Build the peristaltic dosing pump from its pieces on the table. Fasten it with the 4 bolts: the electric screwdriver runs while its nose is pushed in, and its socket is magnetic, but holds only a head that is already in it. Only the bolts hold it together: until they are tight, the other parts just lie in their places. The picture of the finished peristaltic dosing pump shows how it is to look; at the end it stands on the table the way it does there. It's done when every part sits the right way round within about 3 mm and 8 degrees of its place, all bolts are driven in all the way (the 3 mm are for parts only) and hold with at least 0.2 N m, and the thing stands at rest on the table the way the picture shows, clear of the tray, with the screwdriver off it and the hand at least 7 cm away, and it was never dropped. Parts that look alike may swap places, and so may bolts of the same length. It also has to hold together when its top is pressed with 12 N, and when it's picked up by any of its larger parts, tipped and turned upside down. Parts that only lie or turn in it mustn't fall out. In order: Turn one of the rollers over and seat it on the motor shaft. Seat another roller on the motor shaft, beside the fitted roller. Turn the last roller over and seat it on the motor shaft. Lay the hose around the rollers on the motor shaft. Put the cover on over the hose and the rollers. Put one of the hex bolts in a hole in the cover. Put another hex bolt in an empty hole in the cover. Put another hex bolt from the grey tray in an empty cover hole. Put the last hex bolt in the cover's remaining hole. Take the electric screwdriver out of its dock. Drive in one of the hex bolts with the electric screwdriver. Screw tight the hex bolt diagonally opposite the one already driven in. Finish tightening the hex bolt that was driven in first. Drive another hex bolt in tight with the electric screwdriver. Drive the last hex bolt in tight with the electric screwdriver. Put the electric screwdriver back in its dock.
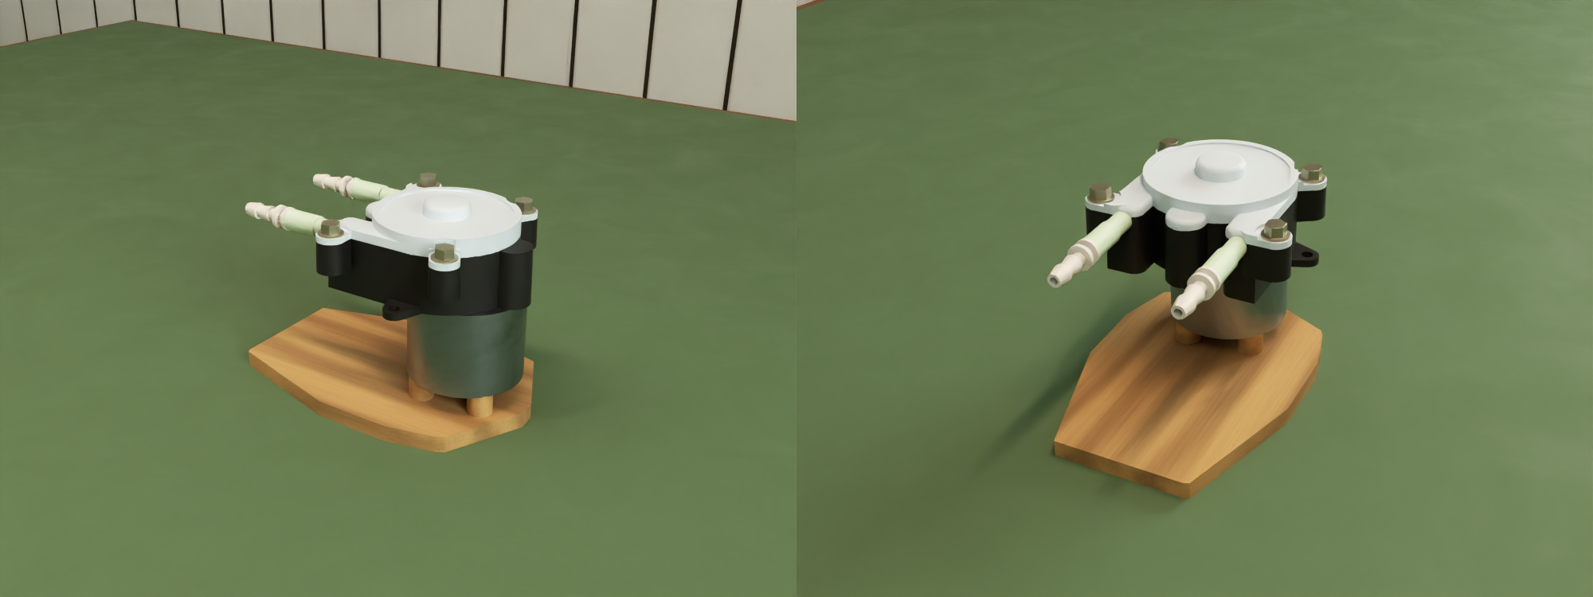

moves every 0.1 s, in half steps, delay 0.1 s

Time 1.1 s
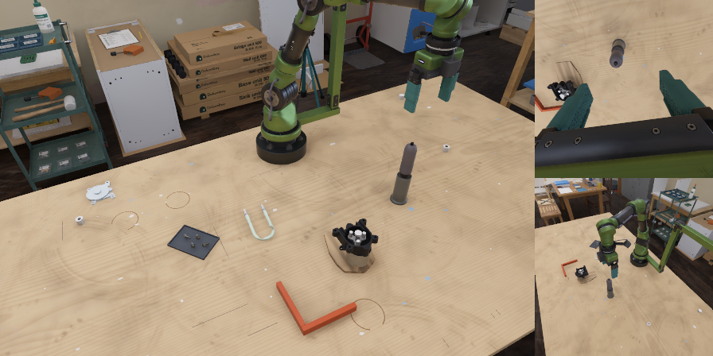C541 R590621454500600500590500543094e527570499

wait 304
R501502502
R508510509
R518518517500498500493
R531534530500496500500
R543548542500496500487
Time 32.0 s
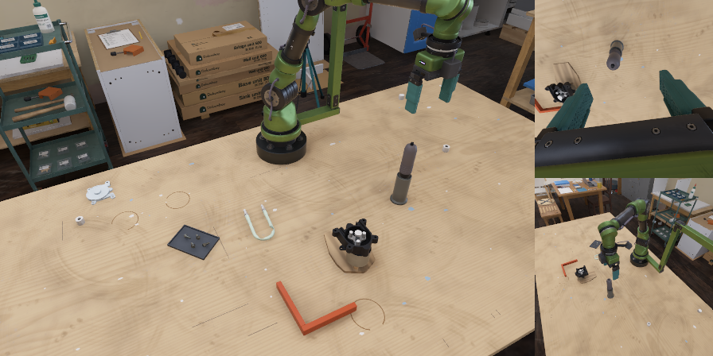C541 R592623456500600500590500544094e528571500

R550558549500494500500
R552562553500494500495
R551564555500494500500
R553562554499494498494
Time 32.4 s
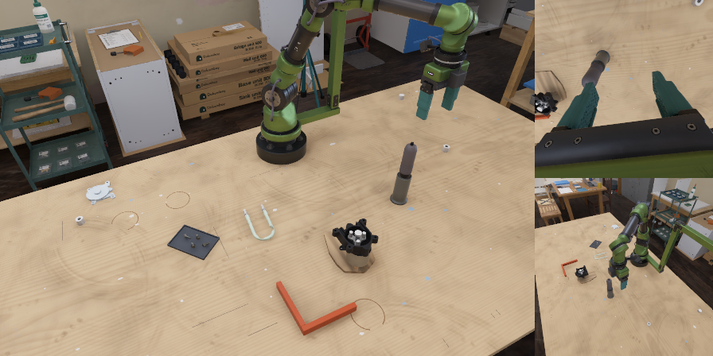C541 R602636466500600500588500547076e533572500

R553560554502494499500
R553560554502494499494
R552562557499494498500
R552562557499494498494
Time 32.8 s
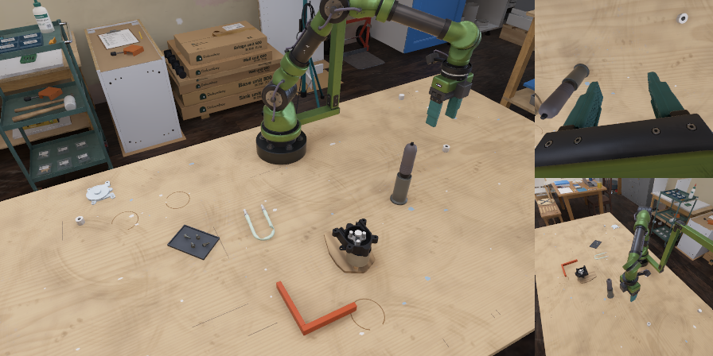C541 R614649478500600500586500551064e541576501

R552562557500494500500
R553560554500494500495
R554560553500494500500
R553558552501494497495
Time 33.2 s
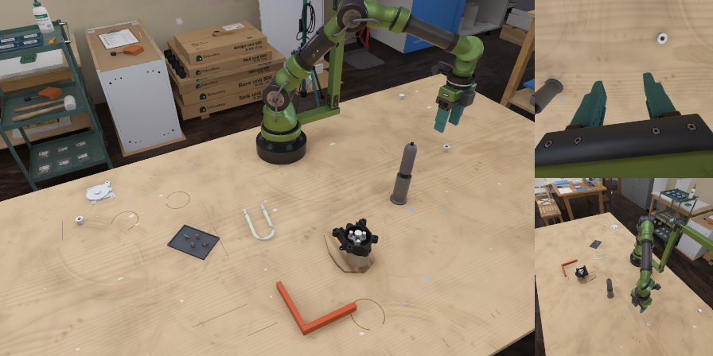C541 R625663491499600500584500555053e552583503

R548558550501494497500
R542552545
R530540533500496500500
R521524522
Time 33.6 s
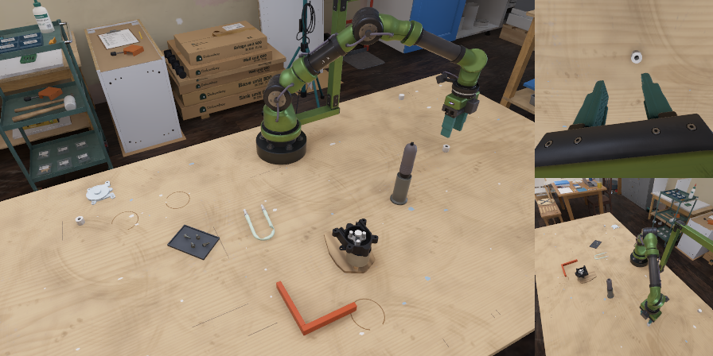C541 R636675502500600500581500558048e563593506

R512512511
R504504502500500500503
hold
hold
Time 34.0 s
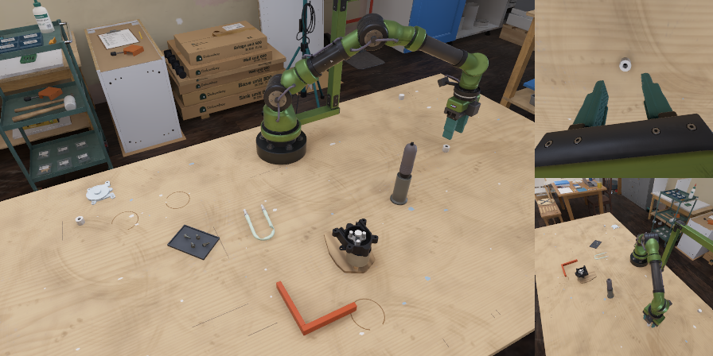C541 R639679505500600500581500559048e566596507

hold
R500500500500500500495
hold
hold
R500500500500500500505
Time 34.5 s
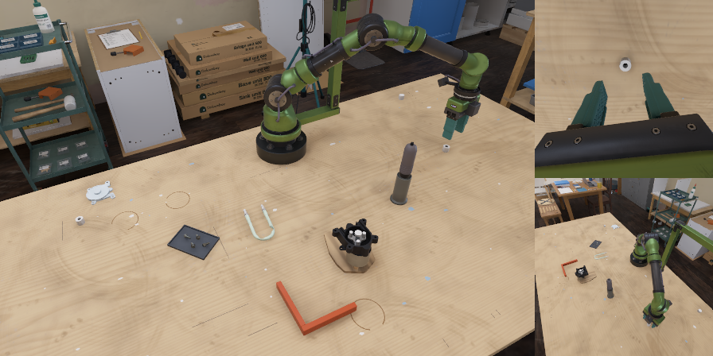C541 R639679505500600500581500559051e566596507

hold
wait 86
R500500500501498497500
R500502500500490493500
R498506501500480488497
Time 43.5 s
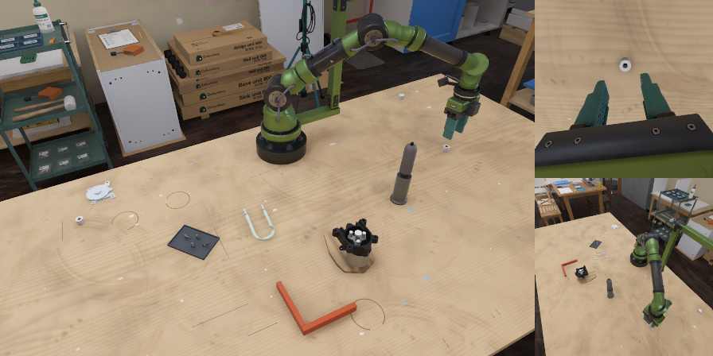C541 R639679505501600500580499560046e565596507

R498512501499468484507
R498514504496460479504e475474478
R498516504494454475500
R498516504492452472504
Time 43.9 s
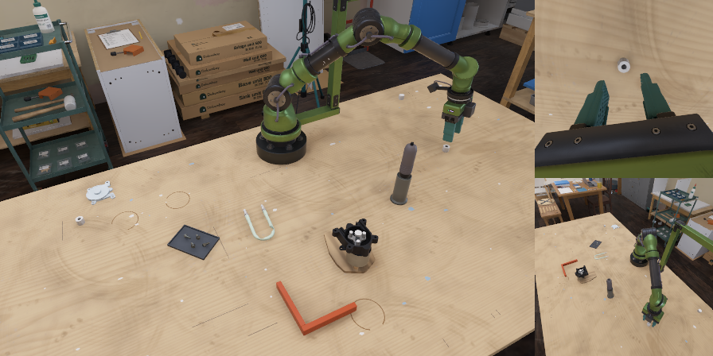C541 R638681505513599500564491576043e561591504

R498518504489452471500
R498518504486452473490
R498520504483452473500
R498522504483454473500
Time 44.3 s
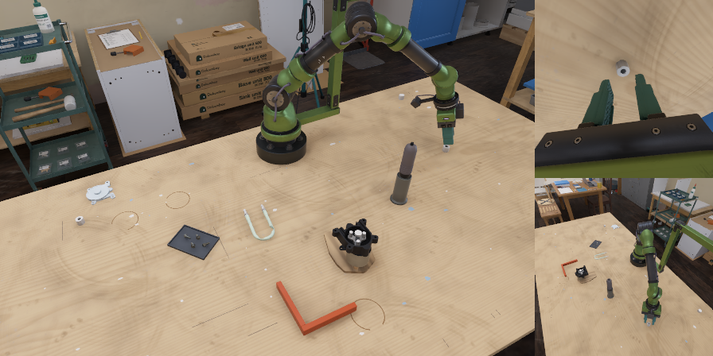C541 R638685506533594501530489595033e555587501

R496528505483460477500
R498528504487470482500
R499526503491484489500
R501522502
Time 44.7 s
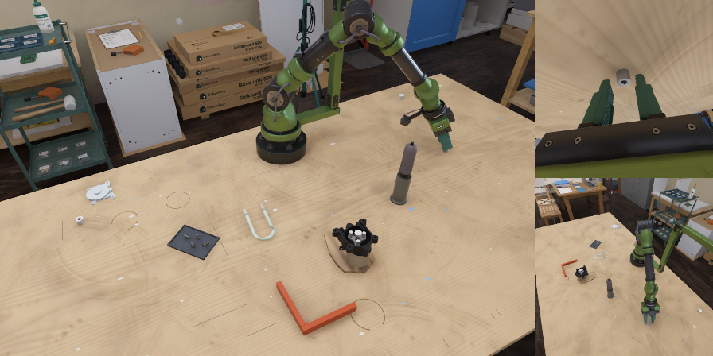C541 R637691507548587502499498600033e554586501

R500514500
R502508499500500500479
hold
R500500500
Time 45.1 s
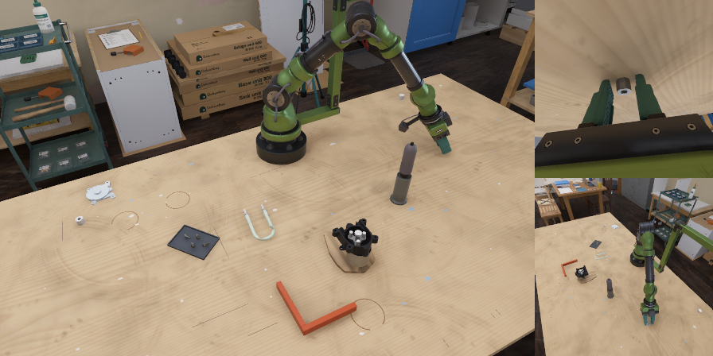C541 R637694507550587502497500600033e556587502

hold
hold
hold
hold
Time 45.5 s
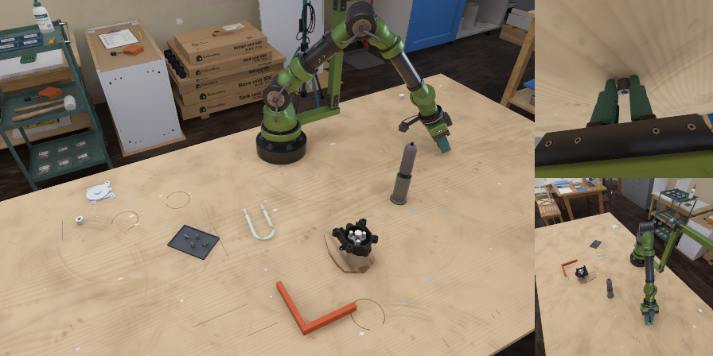C541 R637694507550587502497500600020e556587502

hold
hold
R500500500500500500490
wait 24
R499498498
R494484499
R490466499498500501500
R481446496496498505500
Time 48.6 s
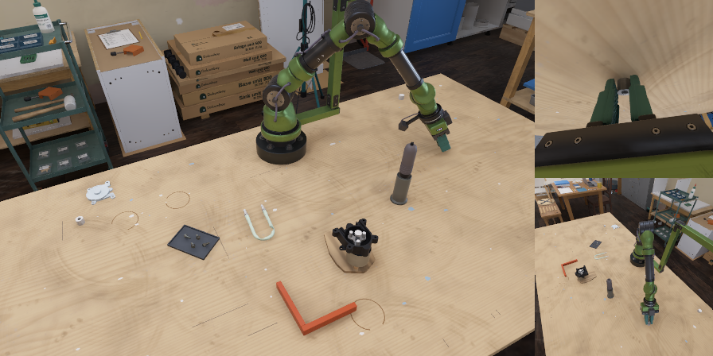C541 R636692507550587501497500600019e555586502

R470432490495498508500
R469434489495498508500
R474446493497498507500
R480456494496498505500
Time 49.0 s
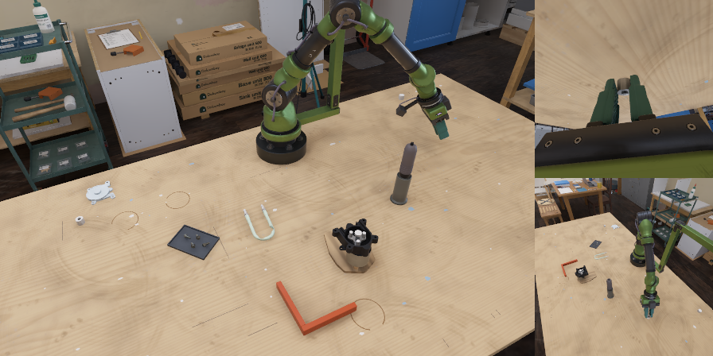C541 R630678505546589499495504600019e545579501

R477458493496498505500
R468444490495496508500
R456430483493496511500
R447422476491496515500
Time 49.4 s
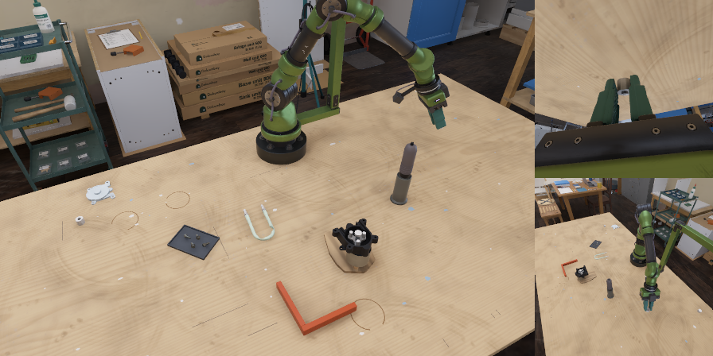C541 R624666503542591497493507599019e536574501

R443422472487494517500
R437428466485492521500
R432434460484492524500
R429442455484492527500
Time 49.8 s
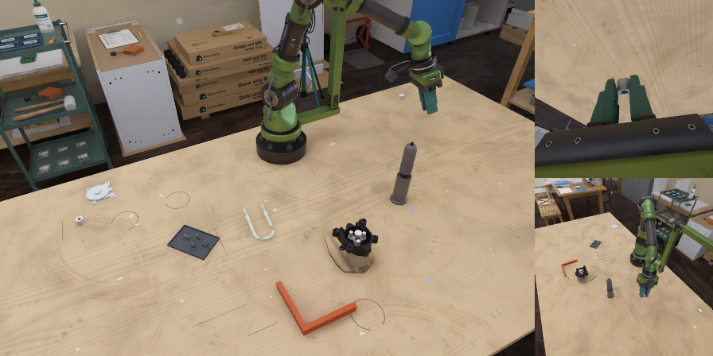C541 R611650496529595489486515598019e523568506

R424450451483490529500
R422460447482490532500
R424468446482490535500
R428478446483490534500
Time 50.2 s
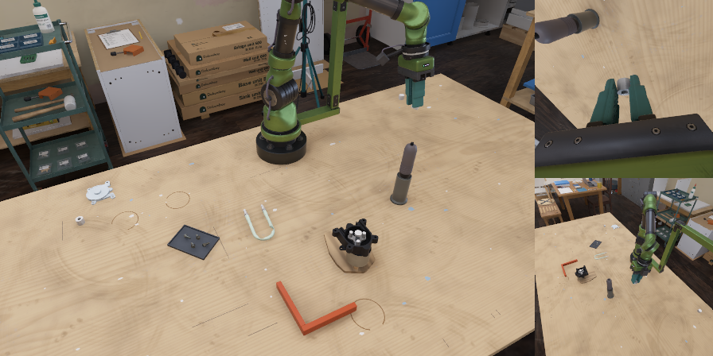C541 R594640486509597478475523594019e515566511

R434486447484490531500
R444492455486492527500
R454496465490494522500
R465500470492494517500
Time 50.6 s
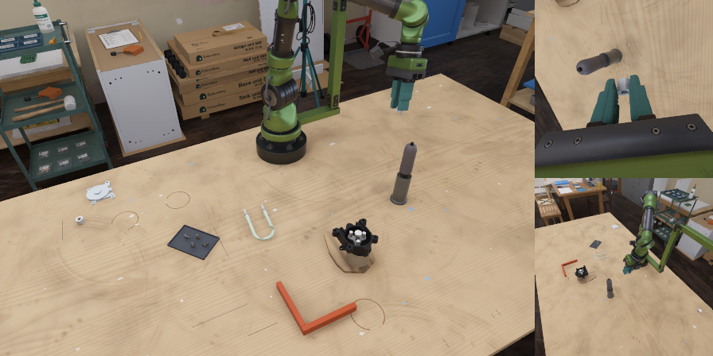C541 R581637476490594468463526589019e513566512

R468502471492494517500
R457502465490494522500
R444506455489492528500
R434512447490492532500
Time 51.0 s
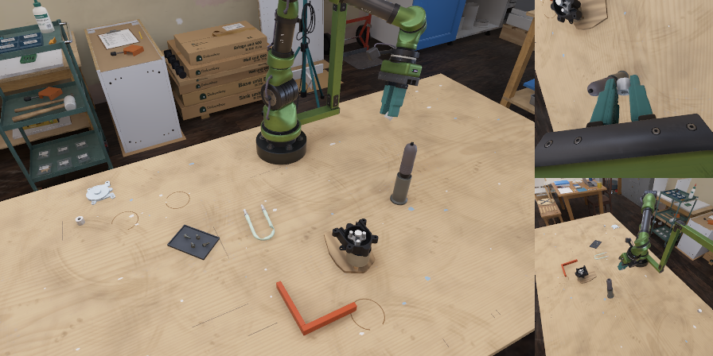C541 R572638468478590461454526585019e513566512

R430518445489492535500
R430524445489492535500
R430534445489492535500
R430546449491492534500
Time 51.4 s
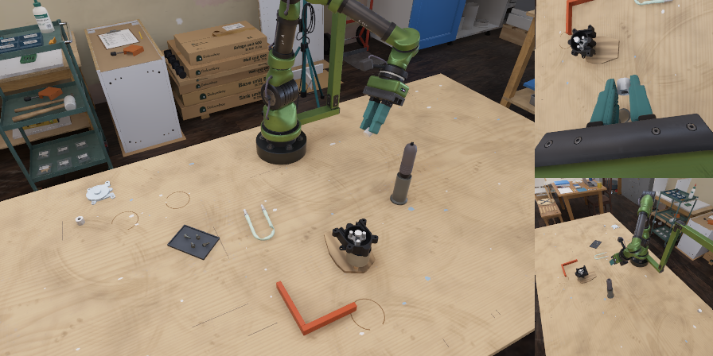C541 R557642456459578453443519580019e514566510

R432556455492492533500
R441568462492494529500
R449578468494496525500
R457588477496496519500
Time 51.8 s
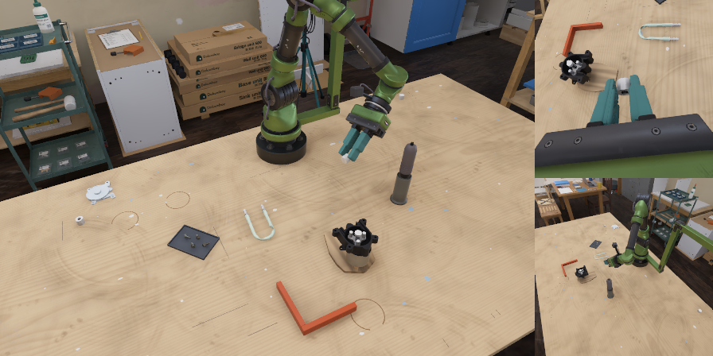C541 R543656446444563446436509576019e520568502

R465594482497496514500
R471594487499498513500
R472594489499498513500
R475590490497498511500
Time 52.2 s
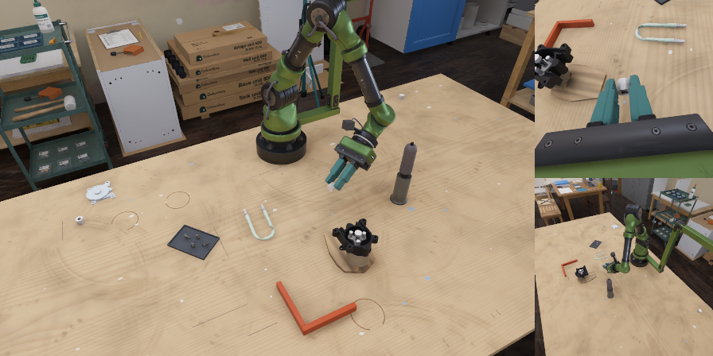C541 R535676443438555444434503575019e532576489

R479580489498498508500e547562443
R486560492499500506500
R493540497501500502515
R499518498500500500507
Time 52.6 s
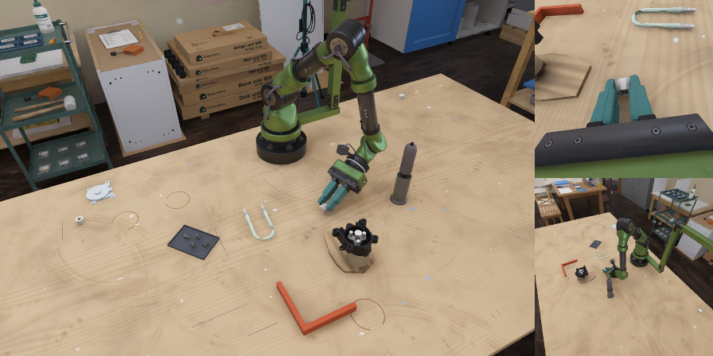C541 R531692441435550443433500575019e543589477

hold
hold
hold
hold
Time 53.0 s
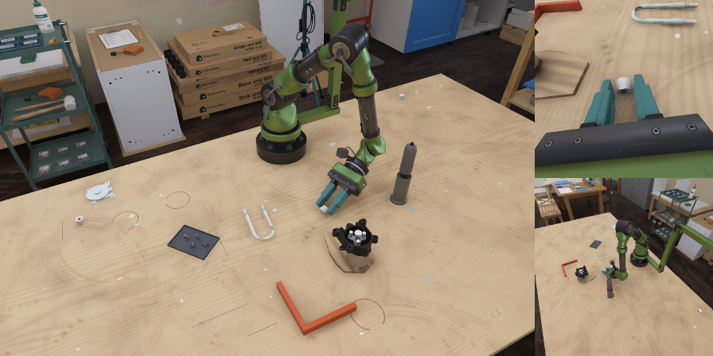C541 R531693441435550442433500575026e545591475

R500500500502500499500
R498500501504500495500
R498498501508500490500
R500498500514500484500
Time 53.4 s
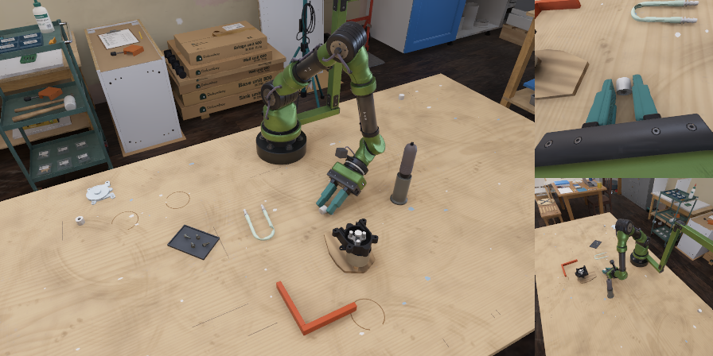C541 R531693441437553444433500575026e543590475

R501500497520500478500
R499500498522500475500
R497500499522500472500
R500502500522500472500
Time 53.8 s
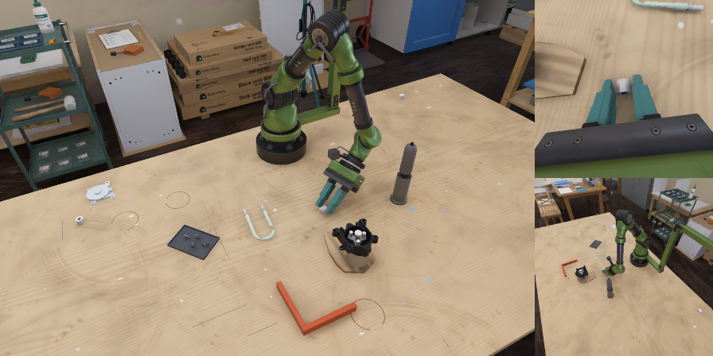C541 R531693440447570452433500575026e533583476

R500504500524500474500
R500502500525500472500
R500502500525500472500
R499502498522500472500
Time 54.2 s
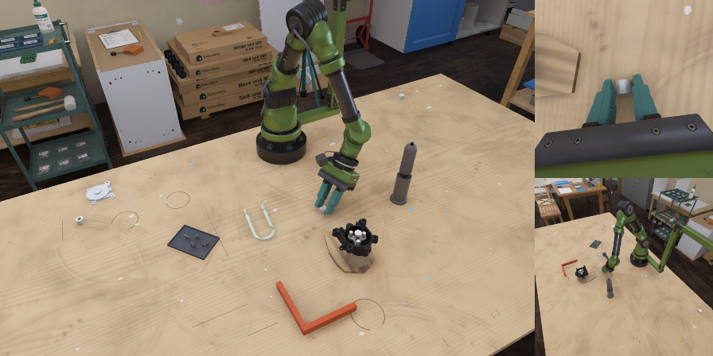C541 R531694440464587467434501575026e520577479

R499502498522500472500
R499500498524500474500
R499502498524500474500
R497502499524500474500
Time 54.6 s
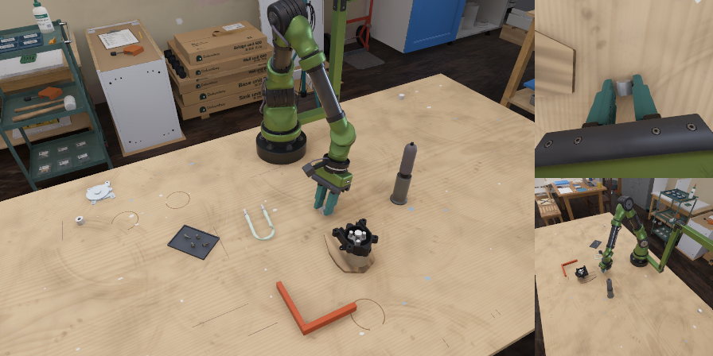C541 R530694440483597483434501575026e509574480

R498502501522500472500
R500502500522500472500
R500502500525500472500
R500500500525500472500
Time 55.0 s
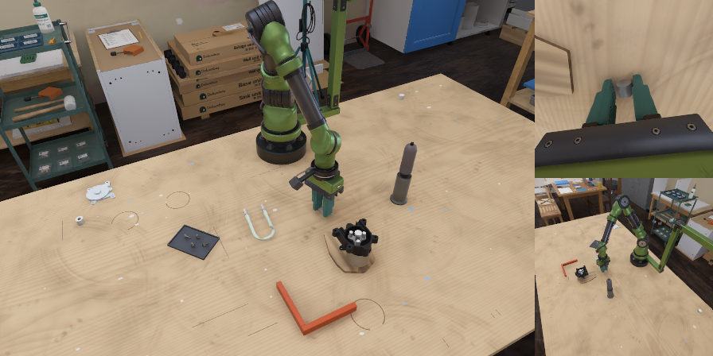C541 R530694440504600501434502575026e496576476

R499500498522498472500
R499500498522498472500e444534478
R500502500524500474500e456532478
R498502501522500475500e466532479
